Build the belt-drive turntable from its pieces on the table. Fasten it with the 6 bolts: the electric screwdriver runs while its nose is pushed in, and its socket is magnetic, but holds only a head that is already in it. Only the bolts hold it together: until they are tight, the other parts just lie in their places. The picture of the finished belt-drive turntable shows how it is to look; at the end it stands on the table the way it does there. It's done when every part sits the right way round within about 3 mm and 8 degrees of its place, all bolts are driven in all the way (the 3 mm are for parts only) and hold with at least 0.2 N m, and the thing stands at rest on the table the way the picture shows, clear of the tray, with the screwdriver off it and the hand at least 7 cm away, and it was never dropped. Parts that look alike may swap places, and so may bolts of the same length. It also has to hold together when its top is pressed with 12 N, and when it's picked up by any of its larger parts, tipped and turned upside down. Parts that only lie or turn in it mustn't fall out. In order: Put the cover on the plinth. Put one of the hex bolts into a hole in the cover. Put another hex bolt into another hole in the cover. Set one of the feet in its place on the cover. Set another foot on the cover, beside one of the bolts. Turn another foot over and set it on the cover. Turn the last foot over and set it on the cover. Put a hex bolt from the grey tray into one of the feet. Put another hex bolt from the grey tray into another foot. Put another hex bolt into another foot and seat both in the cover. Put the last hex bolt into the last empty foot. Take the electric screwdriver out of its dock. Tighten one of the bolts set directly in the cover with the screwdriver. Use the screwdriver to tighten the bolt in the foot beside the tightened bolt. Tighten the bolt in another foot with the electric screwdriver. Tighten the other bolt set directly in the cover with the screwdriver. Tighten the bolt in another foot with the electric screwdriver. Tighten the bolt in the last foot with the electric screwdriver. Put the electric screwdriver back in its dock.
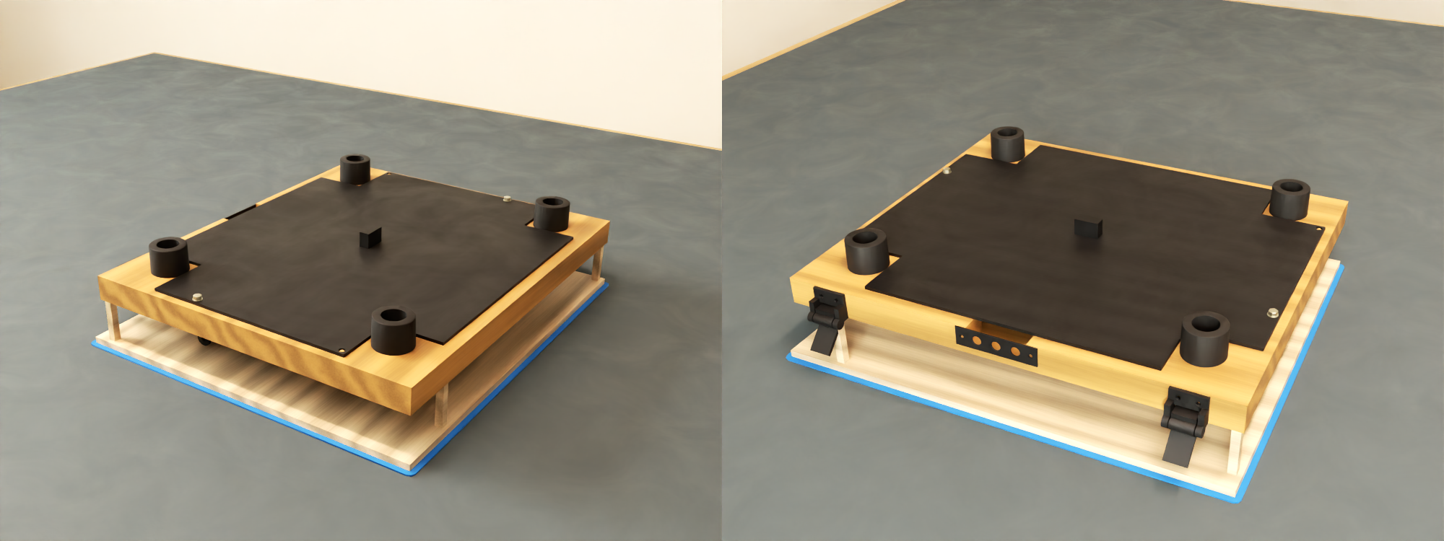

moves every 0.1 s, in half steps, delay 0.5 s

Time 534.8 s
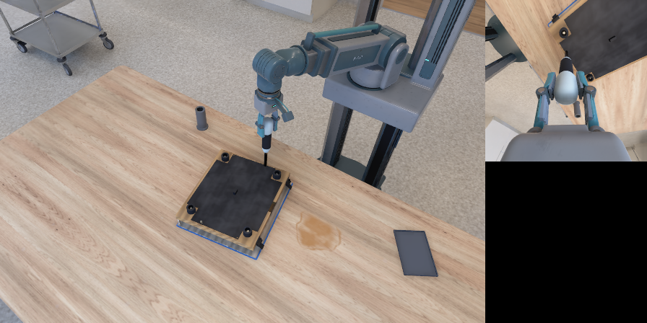C549 R511700459502600499417501444035e531649474

hold
hold
R500506500
R500508500
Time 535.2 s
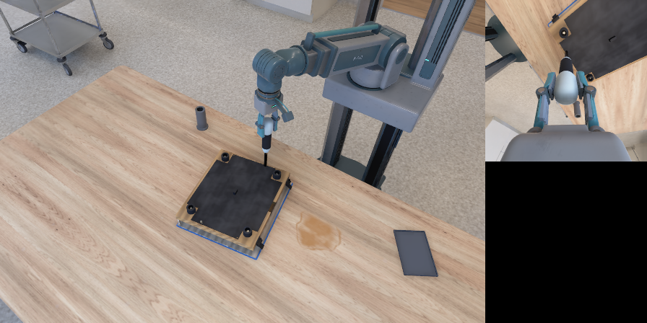C549 R511700459502600499417501444035e531649474

hold
R500506500
hold
hold
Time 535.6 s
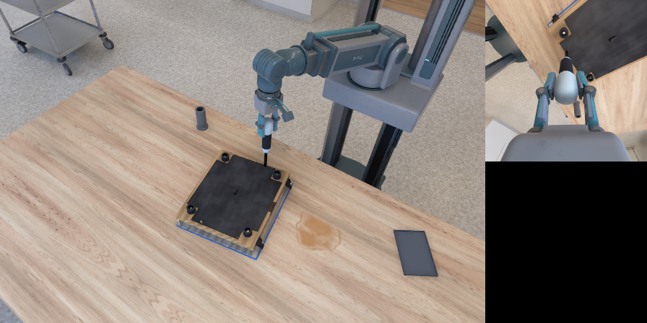C549 R511700459501600499417501444035e531650474

R500506500
hold
hold
R500506500
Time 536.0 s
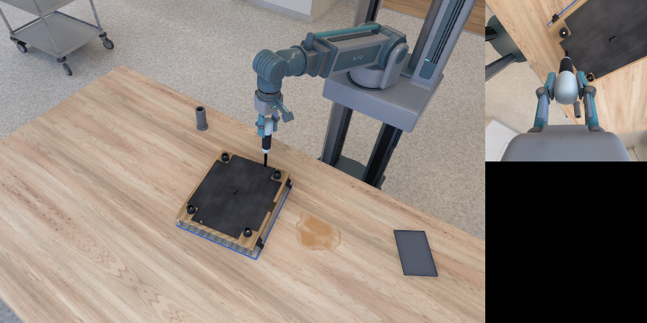C549 R511701459502600499417501444035e531650474

hold
hold
hold
hold
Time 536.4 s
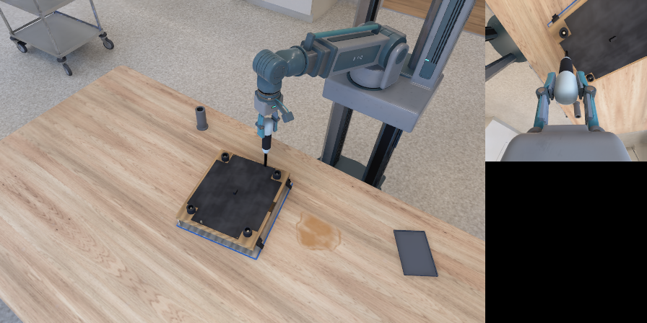C549 R511701459502600499418501443035e531650474

hold
hold
hold
hold
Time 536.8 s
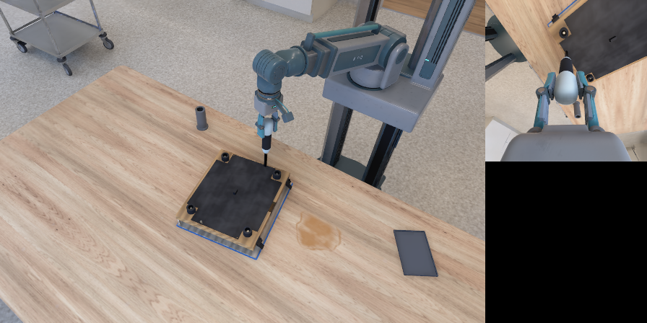C549 R511701459502600499418501443035e531650474

hold
hold
hold
hold
hold
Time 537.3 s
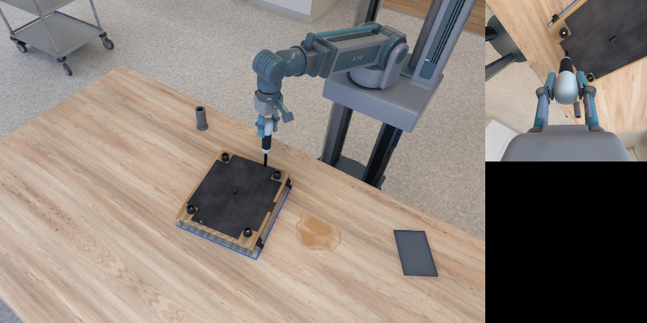C549 R511701459502600499417501444035e531650474

hold
hold
hold
hold
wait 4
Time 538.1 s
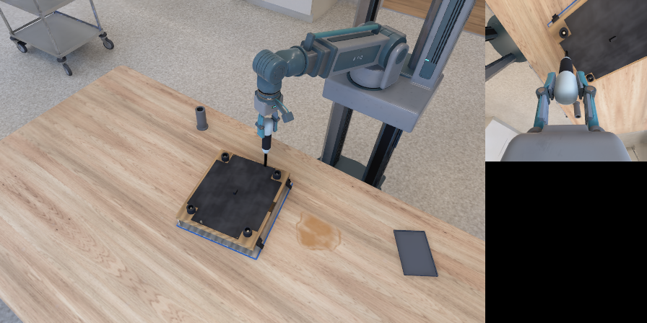C549 R511701459502600499417501444035e531650474

hold
hold
hold
hold
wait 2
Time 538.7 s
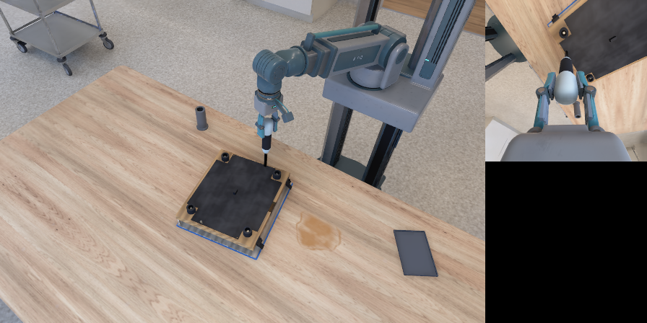C549 R511701459502600499417501444035e531650474

hold
hold
hold
hold
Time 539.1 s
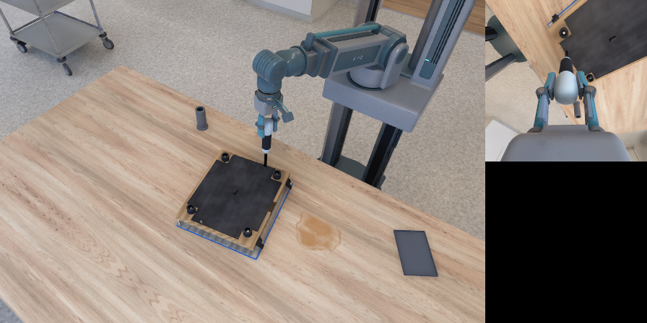C549 R511701459502600499417501444035e531650474

hold
hold
hold
hold
hold
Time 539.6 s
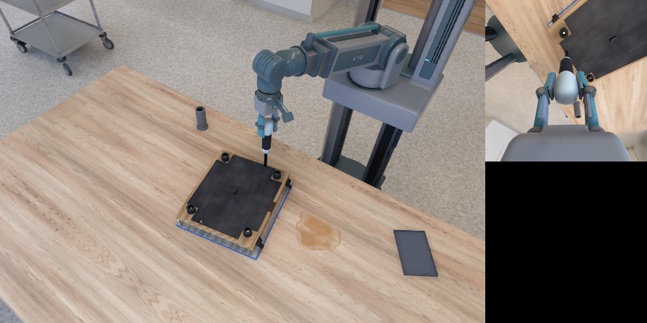C549 R511701459502600499417501444035e531650474

hold
hold
hold
hold
hold
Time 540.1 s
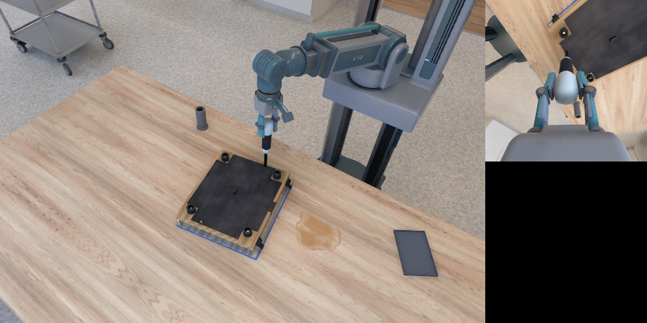C549 R511701459502600499417501444035e531650474

hold
R500504500
R500498500
R500492500
R500488500
R500482500
R501470502
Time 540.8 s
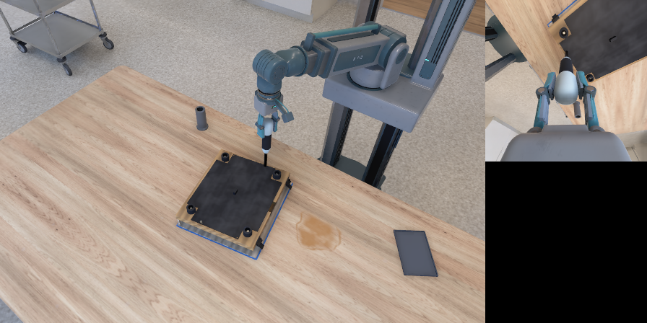C549 R511701459502600499417501444035e531650474

R503460497
R512452485
R525458470
R539474456
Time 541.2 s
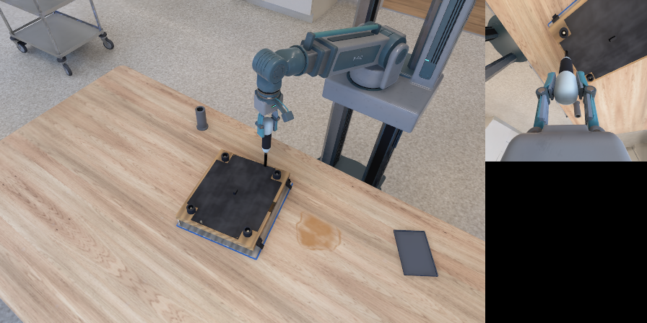C549 R511700459502600499417501444035e531649474

R542494453
R533506461
R519510476
R509506488
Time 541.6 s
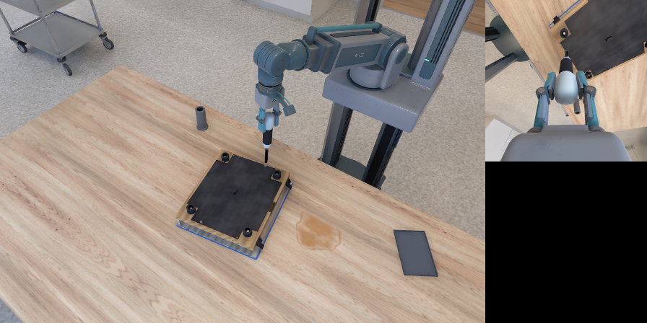C549 R512693458502600499417501444035e532644473

hold
hold
hold
hold
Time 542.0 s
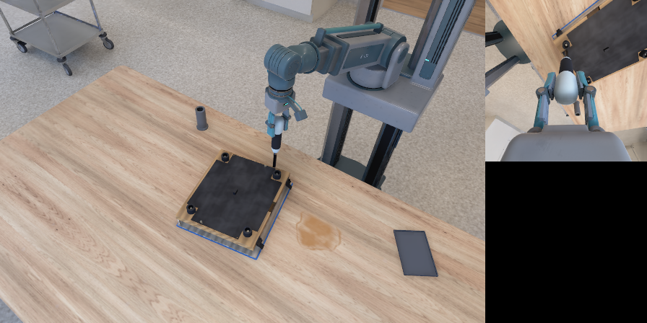C549 R519692450501600500417501444035e537642467

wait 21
R501500497
R504504494
R505506492
R505508492
R504508492
R502508495
